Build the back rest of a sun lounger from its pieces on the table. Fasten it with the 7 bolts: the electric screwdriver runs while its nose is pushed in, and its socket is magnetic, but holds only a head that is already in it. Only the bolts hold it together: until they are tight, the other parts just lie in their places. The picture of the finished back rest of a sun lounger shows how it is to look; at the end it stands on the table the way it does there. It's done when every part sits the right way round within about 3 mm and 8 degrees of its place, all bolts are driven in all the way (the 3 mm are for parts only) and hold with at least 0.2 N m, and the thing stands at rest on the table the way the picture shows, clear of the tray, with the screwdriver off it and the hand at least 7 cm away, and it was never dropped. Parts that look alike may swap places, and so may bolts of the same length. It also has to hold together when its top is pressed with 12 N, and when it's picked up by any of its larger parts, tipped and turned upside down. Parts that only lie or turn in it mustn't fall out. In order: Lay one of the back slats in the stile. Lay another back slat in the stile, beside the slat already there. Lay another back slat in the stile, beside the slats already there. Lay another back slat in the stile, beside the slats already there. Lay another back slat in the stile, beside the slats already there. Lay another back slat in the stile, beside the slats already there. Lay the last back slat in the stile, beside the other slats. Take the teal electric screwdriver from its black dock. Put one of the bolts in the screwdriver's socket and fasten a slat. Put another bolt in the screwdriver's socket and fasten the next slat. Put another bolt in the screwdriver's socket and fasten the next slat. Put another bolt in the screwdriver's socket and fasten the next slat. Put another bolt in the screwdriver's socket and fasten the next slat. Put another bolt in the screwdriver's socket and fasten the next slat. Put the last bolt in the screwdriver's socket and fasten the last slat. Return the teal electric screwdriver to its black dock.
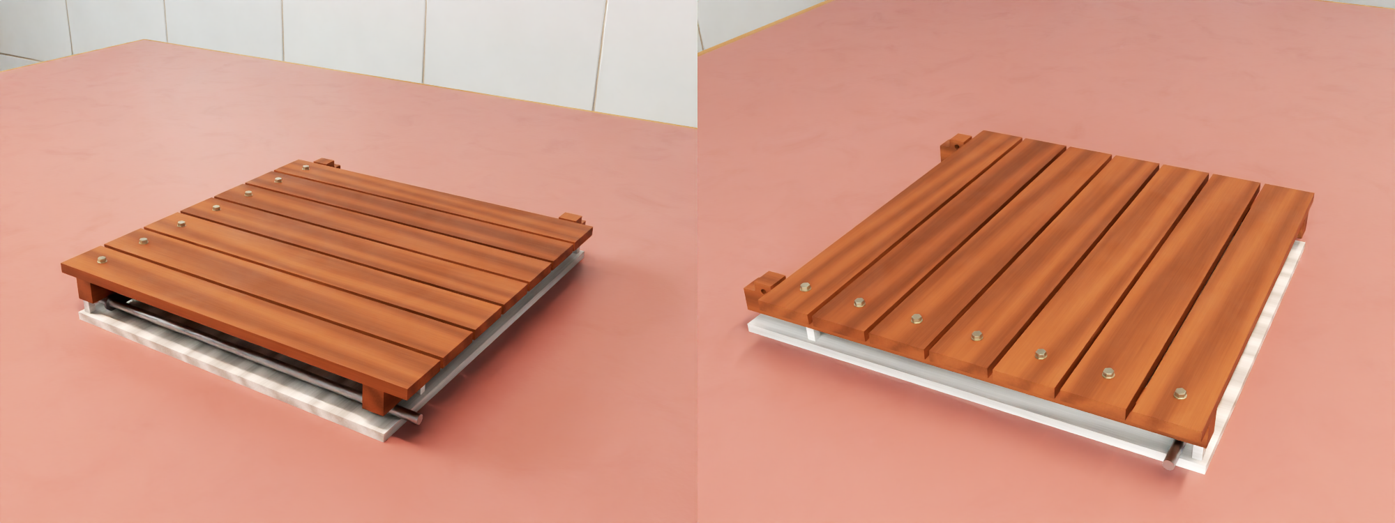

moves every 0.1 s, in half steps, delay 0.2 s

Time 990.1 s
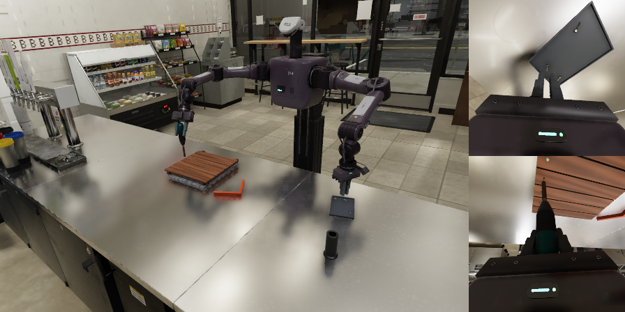C524 R414636630483582446596500471036e463571732 L608678530500600501409501460010e652576580

hold
hold
hold
hold
hold
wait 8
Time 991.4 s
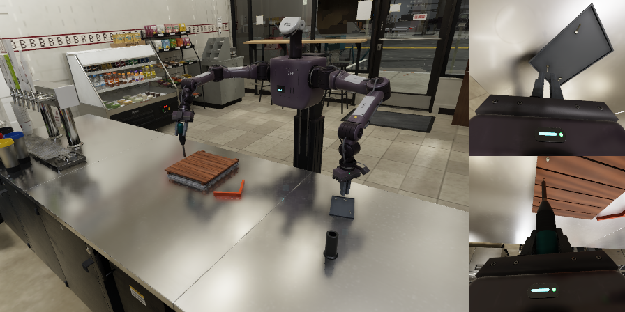C524 R414636630483582446596500471036e463571732 L608678530501600501408501460010e652576580

hold
hold
hold
hold
hold
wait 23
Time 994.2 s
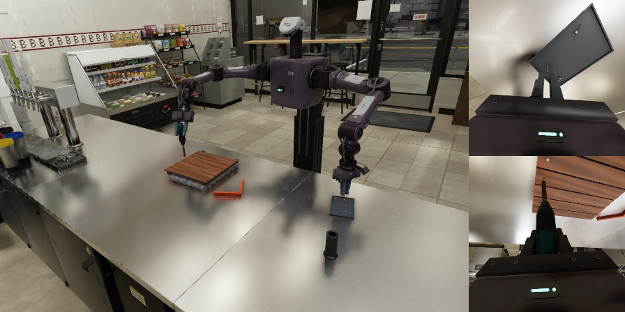C524 R414636630483582446596500471036e463571732 L608678530501600501408501460010e652576580

hold
hold
hold
hold
hold
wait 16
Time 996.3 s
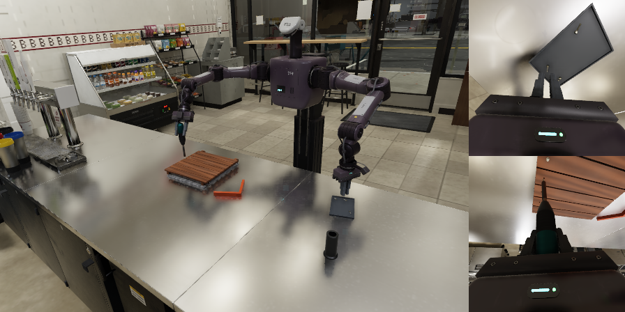C524 R414636630483582446596500471036e463571732 L608678530501600501408501460010e652576580

hold
hold
hold
hold
hold
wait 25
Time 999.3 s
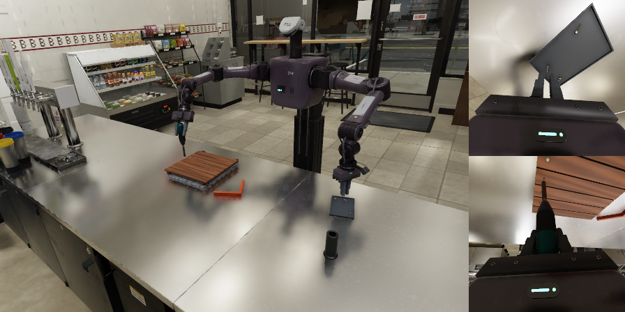C524 R414636630483582446596500471036e463571732 L608678530501600501408501460010e652576580

hold
hold
hold
hold
hold
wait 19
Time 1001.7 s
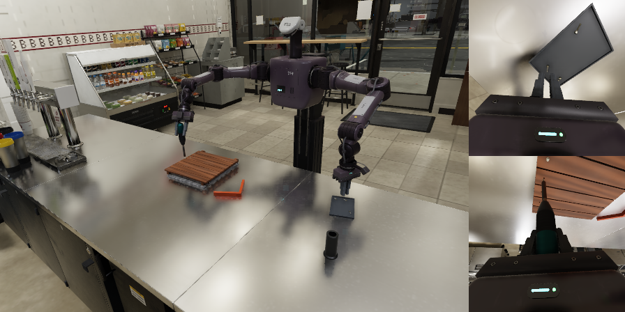C524 R414636630483582446596500471036e463571732 L608678530501600501408501460010e652576580

hold
hold
hold
hold
hold
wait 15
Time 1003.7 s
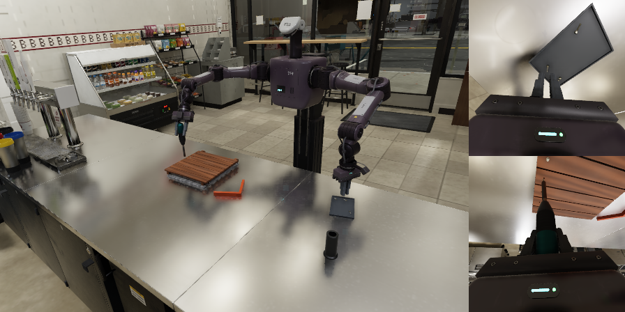C524 R414636630483582446596500471036e463571732 L608678530501600501408501460010e652576580

hold
hold
hold
hold
hold
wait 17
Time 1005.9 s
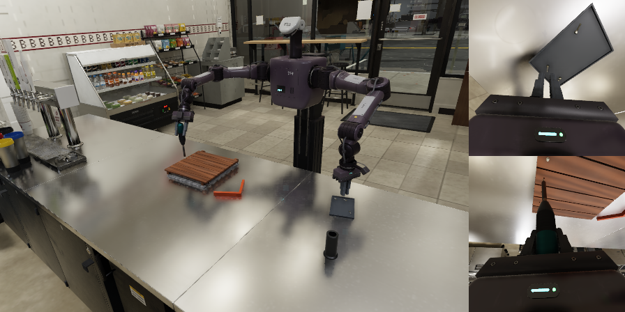C524 R414636630483582446596500471036e463571732 L608678530501600501408501460010e652576580

hold
hold
hold
hold
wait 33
R503498501 L502502499
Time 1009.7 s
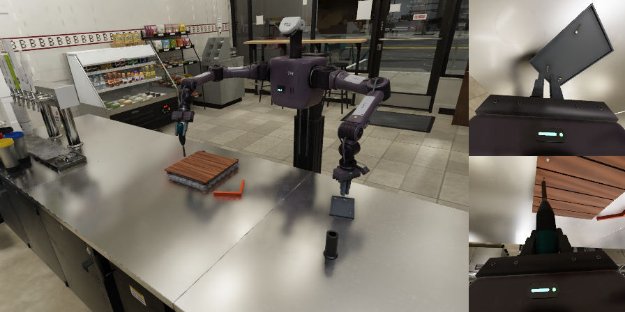C524 R414636630483582446596500471036e463571732 L608678530501600501408501460010e652576580

R503502503 L504514494
R503506503 L505522490499500503500
R503506503 L505522492
R503504503 L503516497
L503512501
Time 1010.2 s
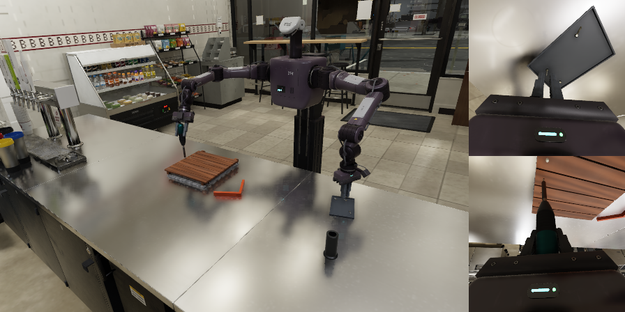C524 R414638629483582446596500471036e463572732 L608682528500600500408500460010e650577579

R501498504 L501510504500500500490
R503498501
R502500499
hold
R502498499
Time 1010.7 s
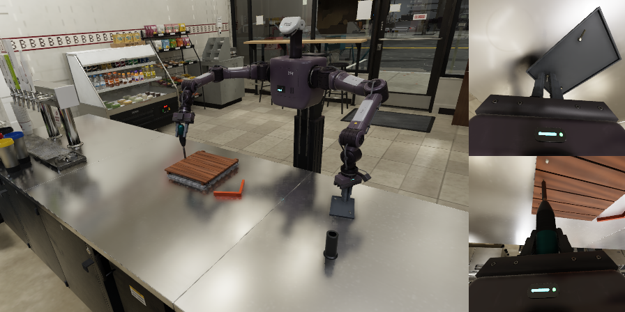C524 R414638629483582446596501471036e463572732 L609685528500600500408500460010e649578578

R502496499
R502494499
R501494497 L501496502
L500494500
R500496500 L496494495
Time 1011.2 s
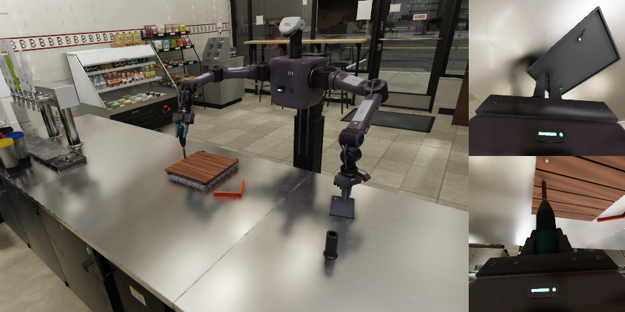C524 R414639629483583446596501471036e463572731 L609685528500600500408500460006e649578578

R501496502497500499500 L493496494
R501498504 L496498495
R502500506 L500500500
R502500506 L501502502
R502498506 L501502502498500501514
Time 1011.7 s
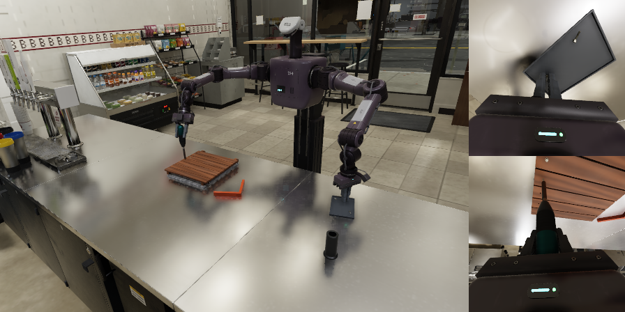C524 R414639628483583446596500471036e463572731 L607685526500600500408500460006e648578578

L501500502498500501505
R503498503 L501498504500500500500
hold
hold
hold
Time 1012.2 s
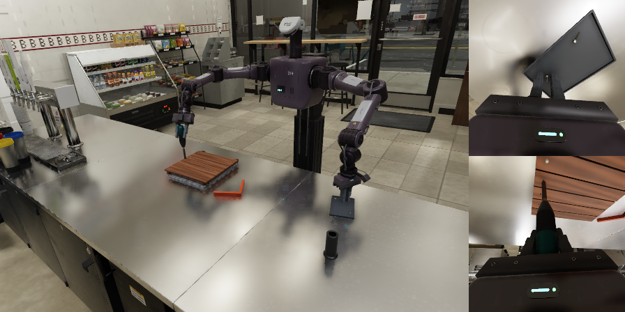C524 R414639629483582446596500471036e463573732 L608685527500600500408500460018e648578578

hold
hold
hold
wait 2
L501496502
L500494504
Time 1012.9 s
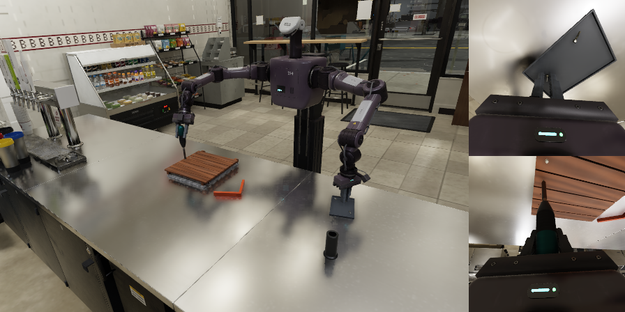C524 R414639629483582446596500471036e463573732 L607685527500600500408500460011e648578578

L497494510
L497496514
L498500511
L500502506
L501504504
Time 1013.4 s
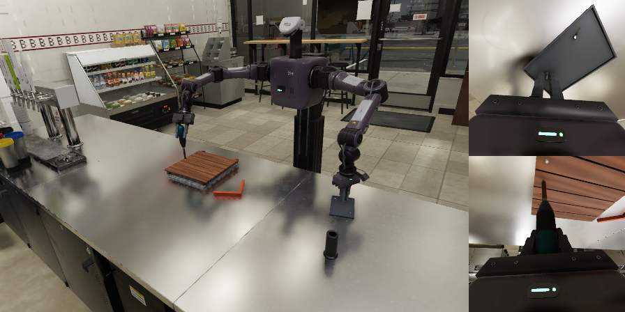C524 R414639629483582446596500471036e463573732 L607684528499600500408500460011e649578578

L501504502
hold
hold
L501502502500500500489
hold
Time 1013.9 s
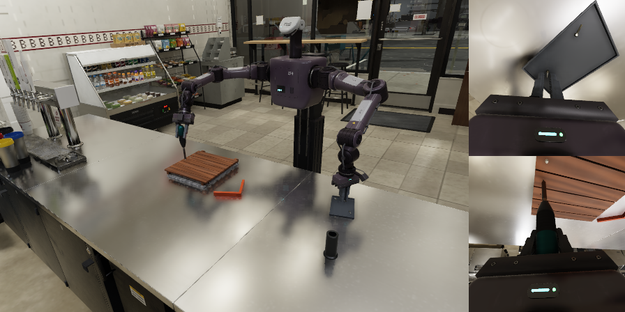C524 R414639629483582446596500471036e463573732 L606685529500600500408500460011e649578578

hold
hold
hold
hold
hold
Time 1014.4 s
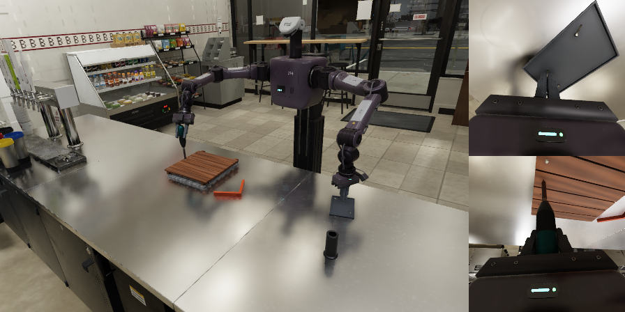C524 R414639629483582446596500471036e463573732 L606685529500600500408500460002e648578578

hold
hold
hold
hold
hold
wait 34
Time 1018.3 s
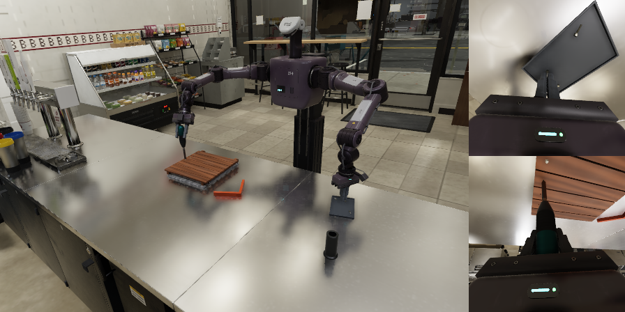C524 R414639629483582446596500471036e463573732 L606685529500600500408500460002e648578578

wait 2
L501498504
R503498503 L503492503
R503500503 L499482503500502500500
R501504504 L494472507501504502500
R501506504 L481468516500510504500
R503506503 L461470528500518506500
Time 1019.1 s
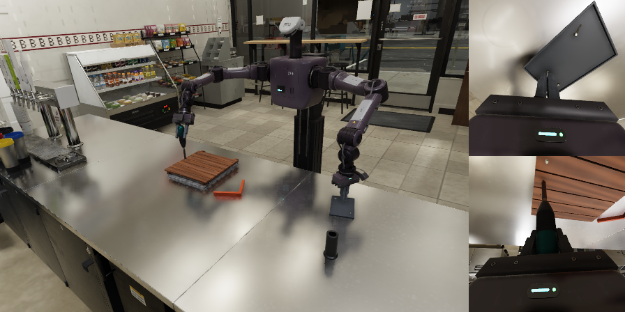C524 R414640629483582446596500471036e463573732 L606683529499600500408500461002e650577579

R503508503 L442478539502524510500
R503512501 L425488550503532514500
L415492557501536514500
R503508501 L411494558499538515500
R503508503 L412494560500540517500
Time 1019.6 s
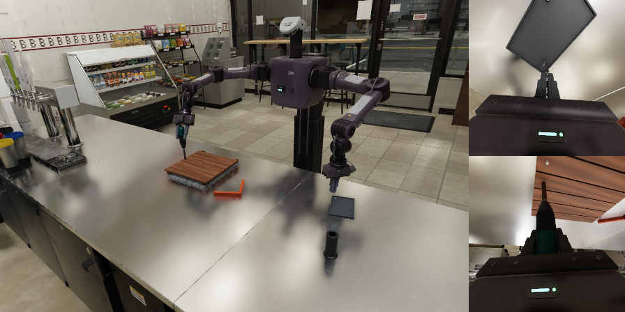C524 R414641629483582446596501471036e463574731 L591677539491600502402491482002e650577579

R503508503 L412492560498538518500e479498489
L412494560496538519500
L412494560496538519500
L412494560495538519500
R503508503 L412492560493538520500
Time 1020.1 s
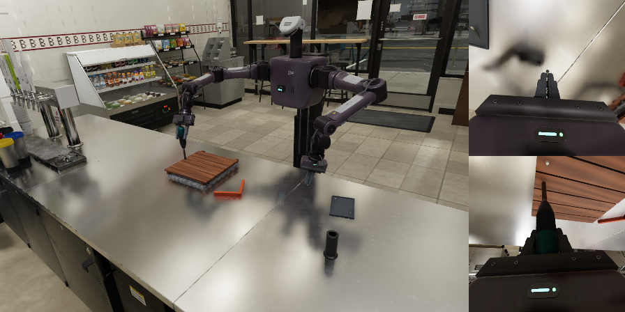C524 R414641629483582446596501471036e463573731 L567676555477597507405476520002e645577576

L414492559492536518500e460504485
R503510503 L414492559492536518500
L414494559491536521500
L414494561489536521500
L412492560486534520500e446510487
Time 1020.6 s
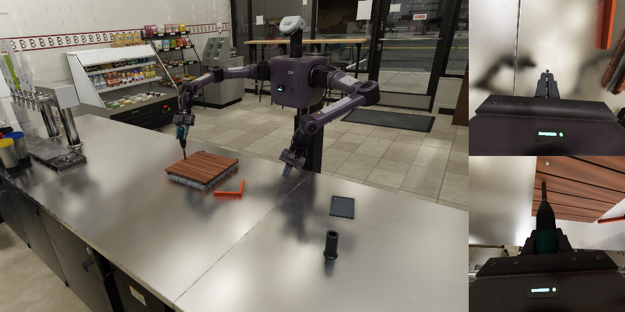C524 R414641629483582446596501471036e463573732 L542674572463592511424463553002e635579573

L412494560486534520500
R503510503 L412494560486534520500
L412492560485534521500
L414494559485532521500
R503510501 L413494557483532524500e432512503
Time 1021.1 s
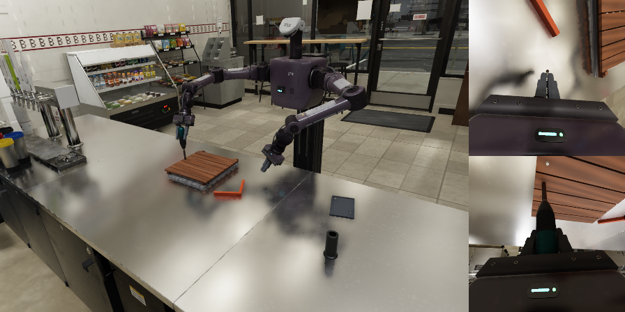C524 R414642629483582446596501471036e463574732 L515673591449585515458460581002e619583571

L414494559483532522500
R505510502 L414492559481530522500
L414492559479528523500
R503510503 L415492558479528523500
L417492556479528523500
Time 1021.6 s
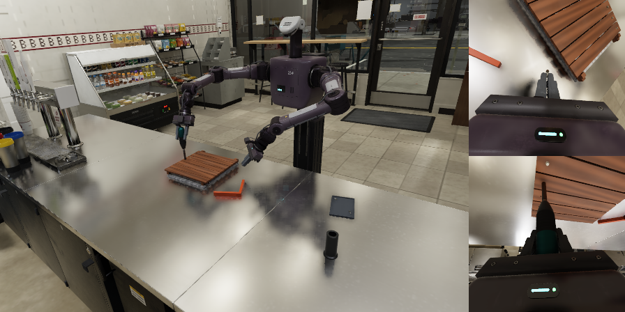C524 R414642629483582446596501471036e463574732 L493671606438576518489468594002e600587573

L417492556479528523500
R504510500 L418492553479526523500e426510531
L424496549478522521500
L439500541481518518500
L456508530486514514500
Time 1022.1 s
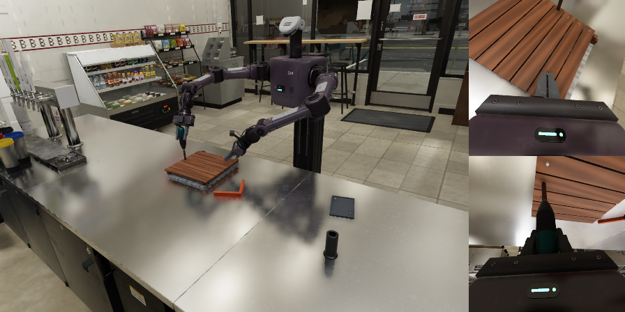C524 R414642629483582446596500471036e463574731 L469670622428566522520489597002e581591581

L474512516493508509500
L492514507
L501512502498500501500
L503510501
L502506499
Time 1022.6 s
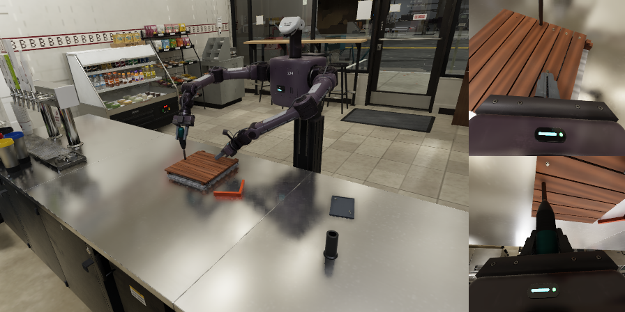C524 R414642629483582446596500471036e463574731 L460673628424561523529500596002e575594586

L502504499
hold
hold
hold
hold
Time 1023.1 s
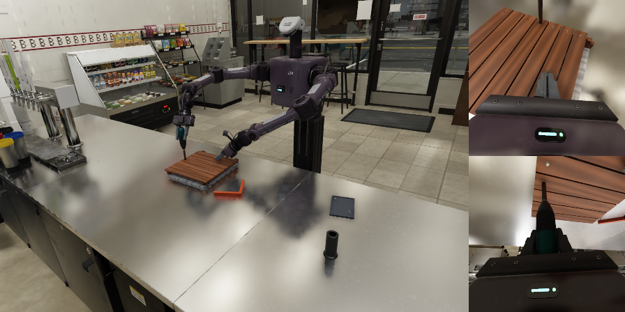C524 R414642629483582446596501471036e463574731 L460674628424561522529501596002e574594586

hold
hold
hold
hold
hold
